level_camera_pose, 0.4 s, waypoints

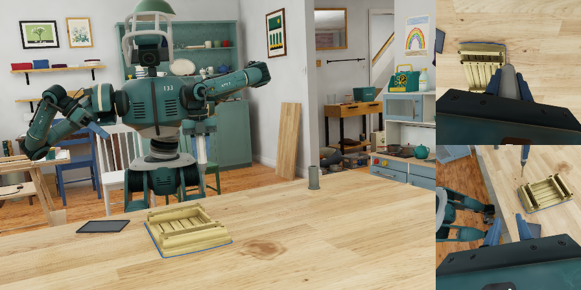R -404 153 1327, 70 71 8, 20 -8 -98, 32. L -73 237 1276, 1 100 0, 99 -1 16, 30. Base. Camera 447, -1 16 99, 100 8 0
R399538582570571508520492402032 L482559569501600500599499516030 B500500500

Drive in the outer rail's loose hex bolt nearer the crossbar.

L475566568500600500599500512001
